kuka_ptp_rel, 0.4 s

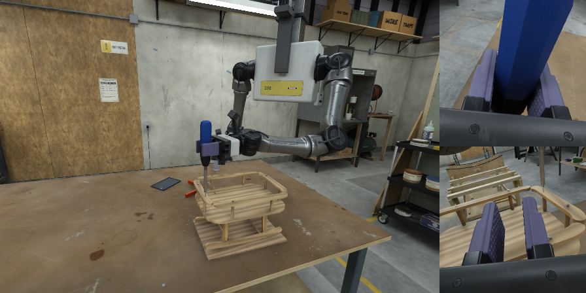R joints -12 11 -15 103 133 -19 55, 447 -110 262, 83 53 17, 54 -84 0, 22. L joints 37 8 -50 77 -39 -19 -110, 671 -43 355, 88 -47 -1, -47 -88 0, 32. Torso joints 540. Base. Camera 1154 319 519, -82 -51 -25, -54 84 3

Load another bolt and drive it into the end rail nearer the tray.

L: PTP_REL {A1 -0.21, A2 -0.35, A3 0.35, A4 -0.51, A5 -0.64, A6 0.43, A7 0.20}
L: GRIP(19.9)
